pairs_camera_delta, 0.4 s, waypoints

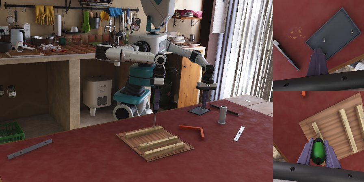R 106 83 1594, -7 96 28, -3 28 -96, 30. L 472 99 2058, -5 95 29, -97 2 -25, 0. Base. Camera 702, 5 -95 -29

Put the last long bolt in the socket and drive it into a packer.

R: position x=-1 y=+4 z=+1 rotation rx=-0.1 ry=+0.0 rz=+0.1 grip=-30 | L: position x=+0 y=+7 z=+2 | base forward=+0 left=+0 turn_left=+0.0
